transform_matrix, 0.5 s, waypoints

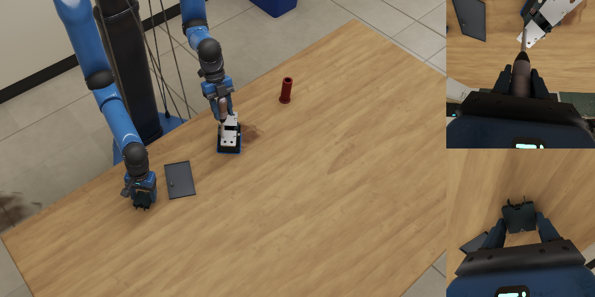R 479 -319 22, 7 -9 -99, -76 -64 0, 64. L 501 25 229, 45 -12 -88, 27 96 1, 39. Base. Camera 1242 -577 1359, -45 37 -81, 64 77 -1
right matrix: 0.641 -0.764 0.068 0.479 -0.759 -0.645 -0.087 -0.319 0.110 0.004 -0.994 0.022; gripper: 0.064
left matrix: -0.850 0.267 0.454 0.501 0.240 0.964 -0.119 0.025 -0.469 0.008 -0.883 0.229; gripper: 0.039
base: 0.000 0.000 0.000

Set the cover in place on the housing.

right matrix: 0.641 -0.764 0.067 0.480 -0.759 -0.645 -0.087 -0.319 0.109 0.005 -0.994 0.022; gripper: 0.050
left matrix: -0.852 0.268 0.450 0.501 0.239 0.963 -0.121 0.025 -0.466 0.005 -0.885 0.225; gripper: 0.001
